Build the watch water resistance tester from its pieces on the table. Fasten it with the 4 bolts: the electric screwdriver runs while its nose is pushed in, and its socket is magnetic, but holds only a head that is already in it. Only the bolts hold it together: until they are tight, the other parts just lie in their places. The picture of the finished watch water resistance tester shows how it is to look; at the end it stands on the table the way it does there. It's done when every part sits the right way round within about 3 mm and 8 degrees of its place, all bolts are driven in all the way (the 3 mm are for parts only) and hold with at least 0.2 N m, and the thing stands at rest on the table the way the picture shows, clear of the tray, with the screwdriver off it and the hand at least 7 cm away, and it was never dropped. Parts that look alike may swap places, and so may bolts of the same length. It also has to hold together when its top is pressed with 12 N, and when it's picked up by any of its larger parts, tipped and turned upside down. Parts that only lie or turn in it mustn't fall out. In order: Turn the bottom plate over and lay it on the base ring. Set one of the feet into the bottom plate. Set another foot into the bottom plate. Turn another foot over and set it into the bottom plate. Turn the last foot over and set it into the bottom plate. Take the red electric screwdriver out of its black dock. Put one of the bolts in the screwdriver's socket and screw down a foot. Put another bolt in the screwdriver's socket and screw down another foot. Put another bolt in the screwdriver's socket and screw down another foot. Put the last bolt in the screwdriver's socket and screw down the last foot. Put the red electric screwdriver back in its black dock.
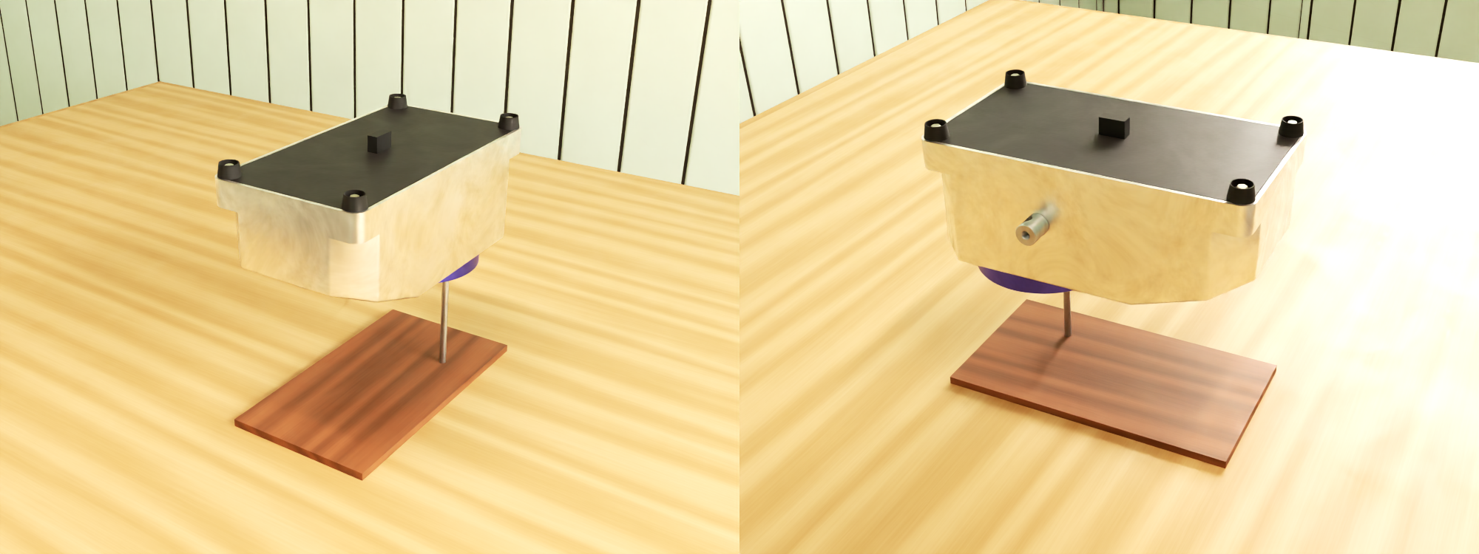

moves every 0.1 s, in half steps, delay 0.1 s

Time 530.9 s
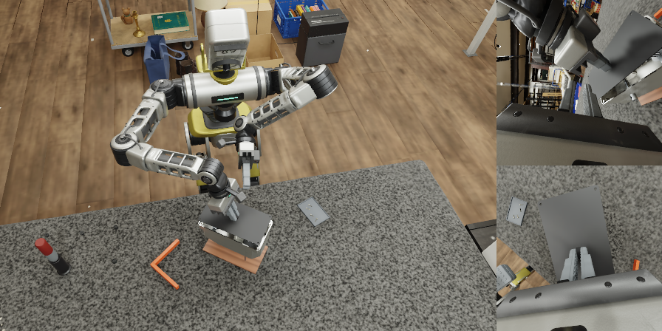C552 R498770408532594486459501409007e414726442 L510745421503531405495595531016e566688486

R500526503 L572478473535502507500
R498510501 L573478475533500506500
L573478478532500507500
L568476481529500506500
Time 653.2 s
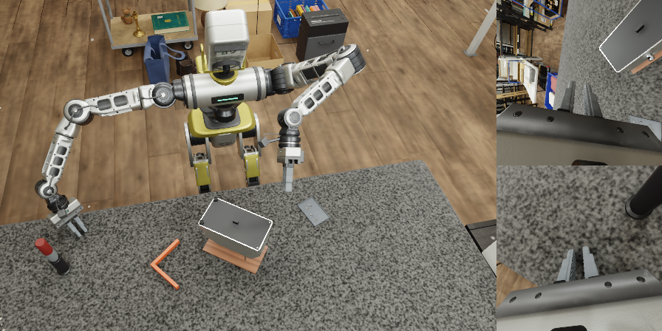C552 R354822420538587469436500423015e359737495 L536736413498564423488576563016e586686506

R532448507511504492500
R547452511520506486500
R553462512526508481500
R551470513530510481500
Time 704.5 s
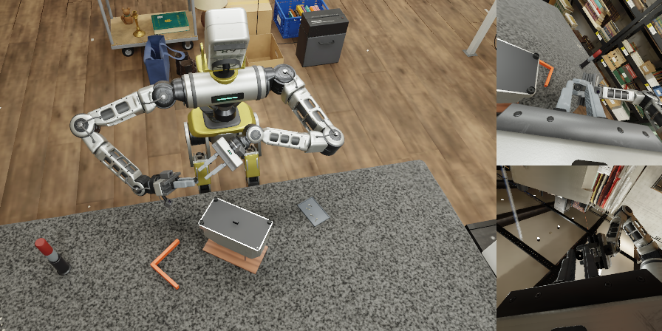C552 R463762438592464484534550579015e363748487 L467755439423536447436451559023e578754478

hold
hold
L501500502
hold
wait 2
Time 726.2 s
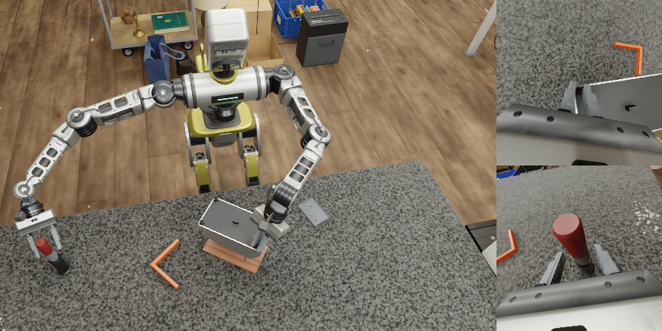C552 R346792386536561430411501455055e362742486 L514775385465587465429500571015e564740468

L500502500
L500504500500500500514
L500504500500500500508
hold
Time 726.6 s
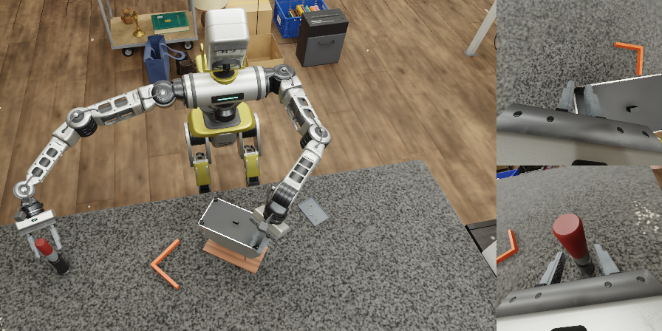C552 R346792386536561430411501455055e362742486 L514776384465587465429500571029e564740468

hold
hold
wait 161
R500504500
R500508497501500502500
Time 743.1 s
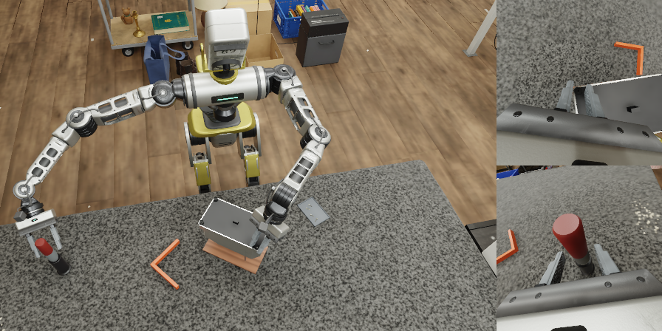C552 R346792386536561430411501455055e362742486 L514776384465587465429500571023e564740468

R500512493
R503512490
R504508492500500500460
R502502496500500500460
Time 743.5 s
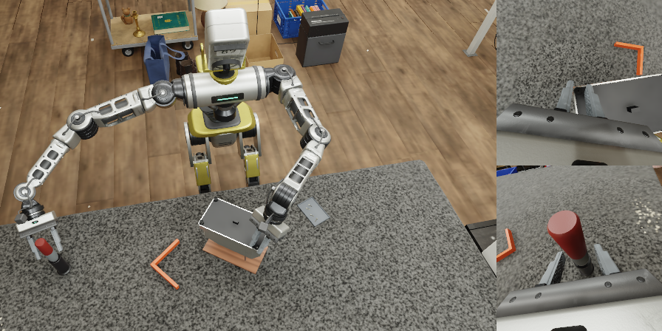C552 R347795385536562430411500455050e363744484 L514776384465587465429500571023e564740468

R500500500500500500465
R500500500
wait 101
L501492502
L507470503
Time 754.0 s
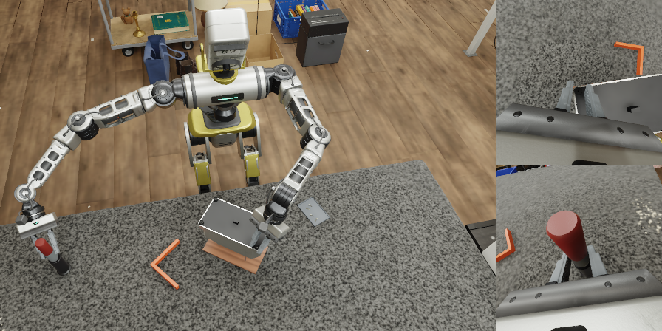C552 R347795384536562430411500455032e363744483 L514776384465587465429500571023e564740468

L522456506499504498500
L548466519501512494500
L572486535503522490503
L579502545502528489500
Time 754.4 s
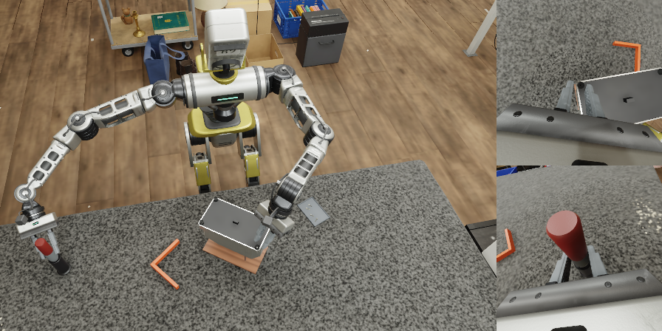C552 R347795384536562430411500455032e363744483 L521769388465588467434502575023e571737470

L573514551502532486492
L568524557504532485500
L564530562504532485497
L561536565502532486500
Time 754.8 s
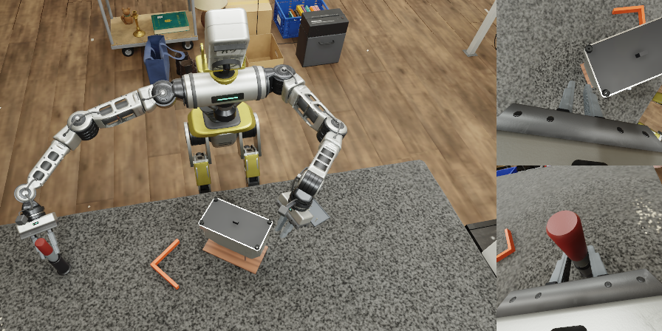C552 R347795384536562430411500455032e363744483 L537772399468592476453507588015e583739478

L557538565502532486497
L549542565504532485500
L545544566504532485500
L543546567504532485500
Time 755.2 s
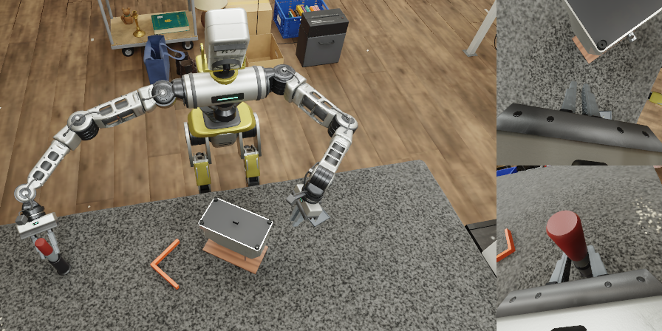C552 R347795384536562430411500455032e363744483 L548781413474595484476509597012e593742487

L543550567504532485497
L541550567502532486500e534506544
L539550565503532488500
L537552565505532487500
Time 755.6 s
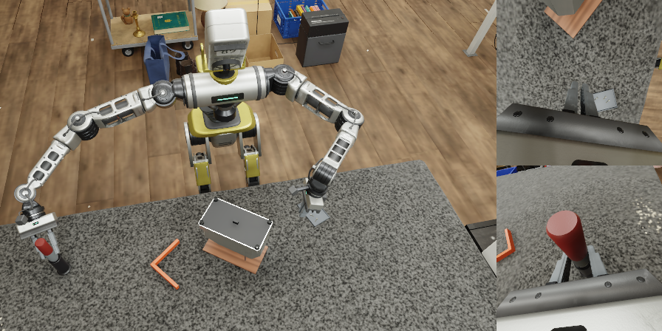C552 R347795384536562430411500455032e363744483 L557791427481598491501509600007e601744497

L537556565504532485500
L537556562502532486500
L536558560502532486500
L535560559502532486500
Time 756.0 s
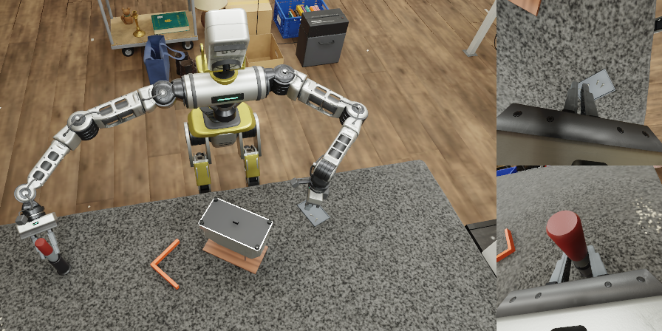C552 R347795384536562430411500455032e363744483 L565803441490599497525506597007e606747507

L532562556502528486500
L527562547503522490500
L520558535503516493500
L511550519
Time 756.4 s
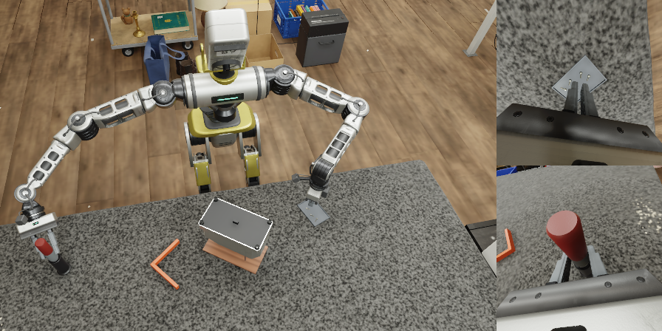C552 R347795384536562430411500455032e363744484 L572816452499600500544501590007e608749514

L505536507
hold
L502504499
hold
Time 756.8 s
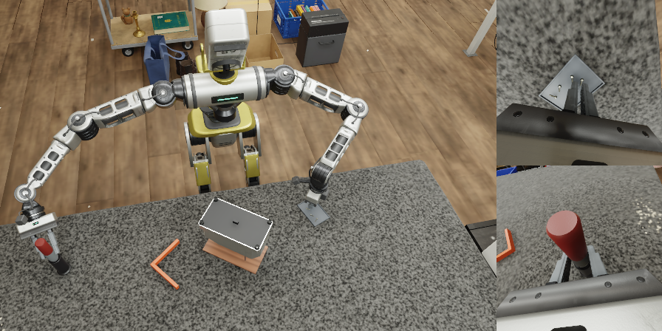C552 R347795384536562430411500455032e363744484 L573823454500600500545500589007e608751515

hold
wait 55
L501506502
L505514504500498500500
L505516504
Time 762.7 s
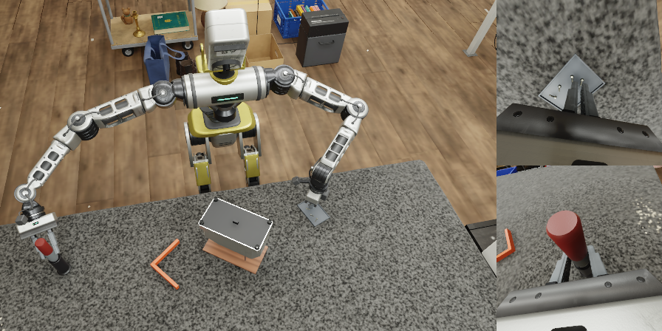C552 R347795384536562430411500455032e363744484 L573824454500600500545500589007e608751515

L501512502500498500500
hold
L500502500500500500493
hold
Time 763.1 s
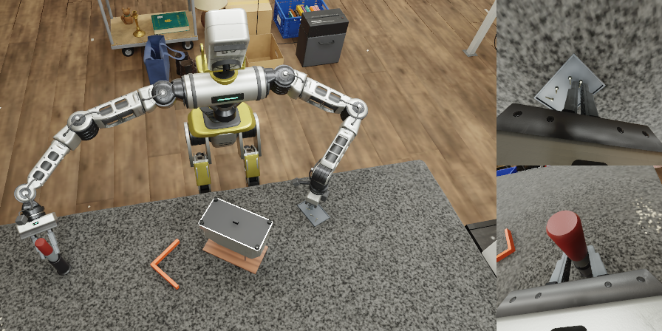C552 R347795384536562430411500455032e363744484 L573826454500600500544500590006e608752515

hold
hold
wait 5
Le496514505
hold
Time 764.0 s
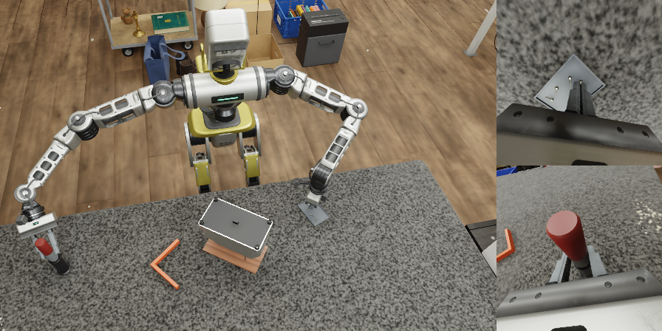C552 R347795384536562430411500455032e363744483 L574825454500600500544500590002e608753515

L500502500
hold
hold
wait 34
R500482500 L497486500
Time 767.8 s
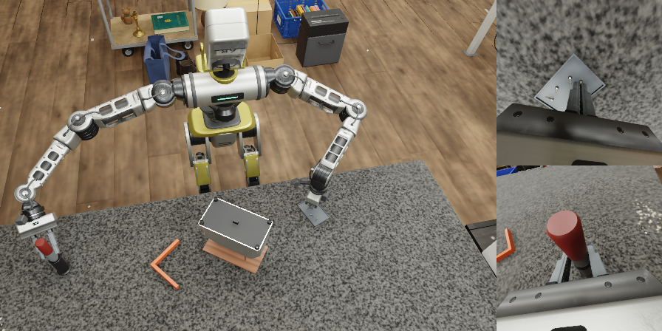C552 R347795384536562430411500455032e363743483 L574826454500600500544500590002e607753516

R500454500 L497464500500498503500
R500418500 L490450497499494513500
R500398500 L484454494501488522500
R503392500 L475462493501484529500
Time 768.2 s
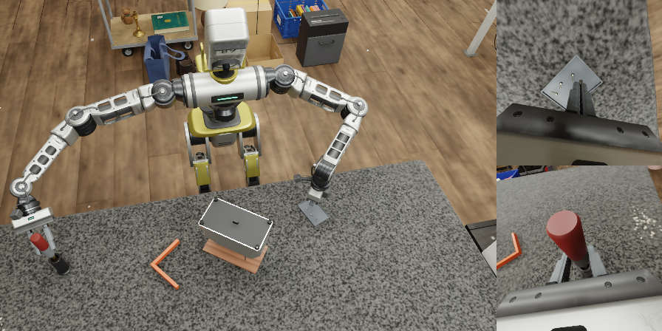C552 R347781384535563430411500455032e362738486 L571817454491600500540504592002e609751517

R508394501 L471466491500484534500
R531406509 L467466492500484534500
R564428518497498500500 L464468491500482534500
R589446525497494500500 L463470490500482534500
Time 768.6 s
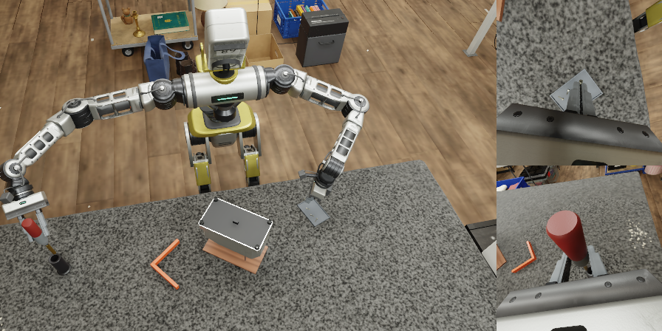C552 R354761386536562430411500454032e359733493 L564810452467594498526512596002e609750520

R597456529499490498500 L463470490500482534500
R600462529502488499500 L462472488500482534500
R601466528502486499500 L462472488501484536500
R603470527499486498500 L461472486500484534500
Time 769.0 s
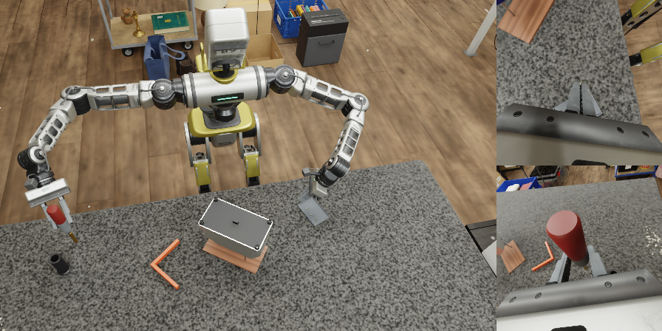C552 R375753392541562434415500448032e357729501 L556803449445583492510516598002e610751522

R601472528499488498500 L461472486500482534500
R603470530499488498500 L461470486500482534500
R601470531500488500500 L463472487500482534500
R601472528500488500500 L463472487500484534500
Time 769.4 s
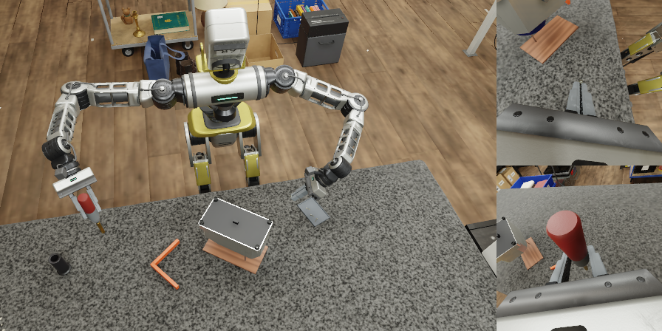C552 R397747399547562437420500440032e357727503 L548797446427567484493516598002e610753523

R601474528499488498500 L463470487498484536500
R603476530499488498500 L465470486498482536500
R603478530500488500500 L465470486500482534500
R604480529500488500500 L465468486500482534500
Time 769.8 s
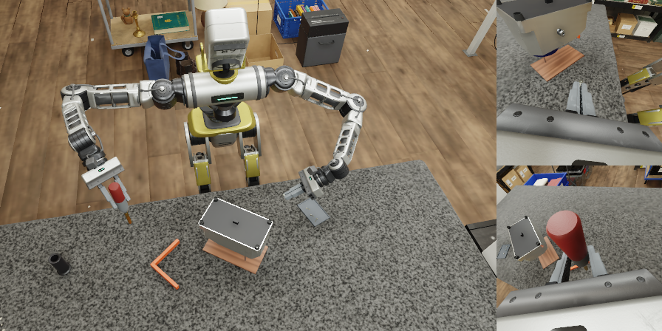C552 R419742405552562441425500434032e358729498 L540791443415546474477512596002e609756526

R604482529499488498500 L466466487500482534500e499512508
R604482531499488498500 L467466489500484534500
R604482531500488500500 L469466488500484534500
R603482530500488500500e532520425 L471468487500486527500
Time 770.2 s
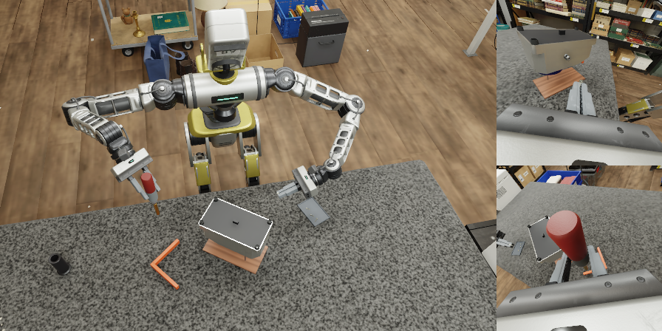C552 R441739412557562446431500428032e362735485 L533783440410524463462504593002e608759527

R604484531499488498500 L475472489500490517500
R604484531499488498500 L483480493500496510500
R603486530502488499500
R604486529500488500500e565504419
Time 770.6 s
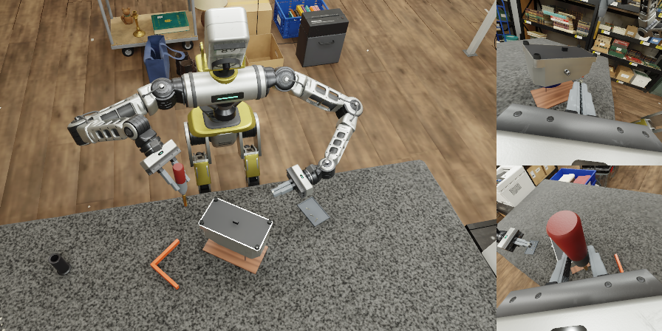C552 R463736418562562451438501422032e372739468 L529779439410516459458500591002e607761527

R603488530499488498500
R602488533499488498500
R602490533499488498500
R603492530499488498500
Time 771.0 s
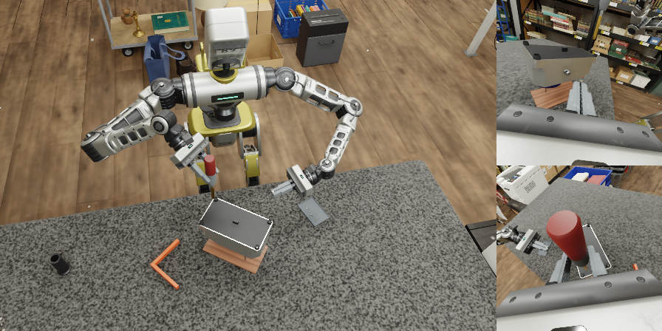C552 R486734425566562457445500417032e389738452 L529779439410516459458500591002e607761527

R603496530500488500500
R601498531500488500500e587484457
R602498533499488498500 Le502500499
R603500530500488497500
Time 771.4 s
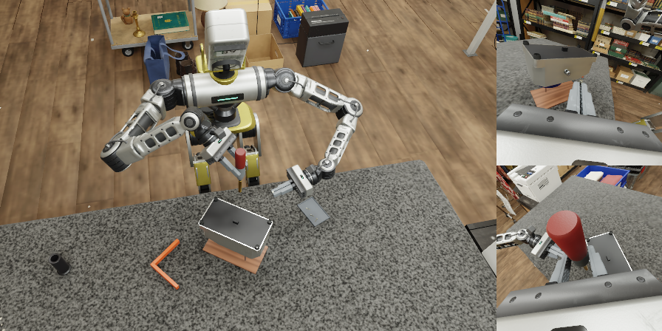C552 R508734431569562463452500412032e408735443 L529780439410516459458500591002e608762527

R603502530500490497500
R594516528500492500500
R581520523
R553526516499498498500
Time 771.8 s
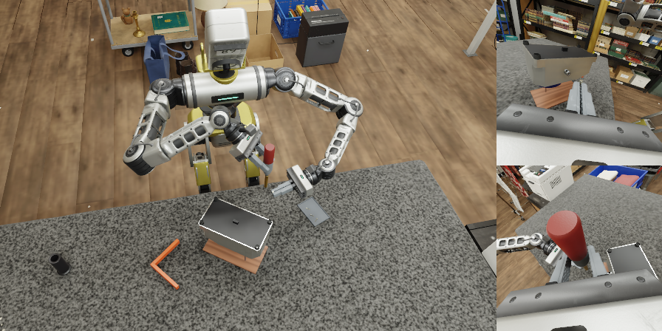C552 R528736437571562467457500410032e426734439 L529779439410516459458500591002e608761527

R525532507
R507526503
hold
hold
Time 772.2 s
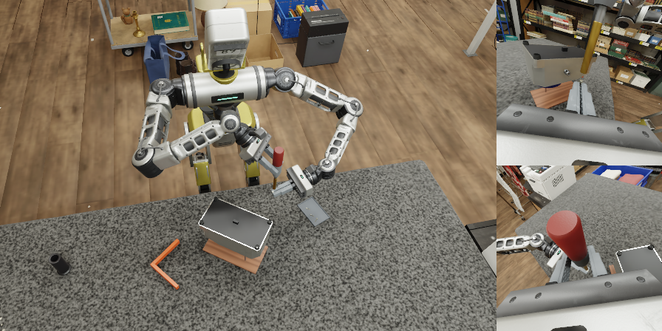C552 R532741438572561467458500409032e429736439 L529779439410516459458500591002e607761527

hold
R499498498
hold
hold
hold
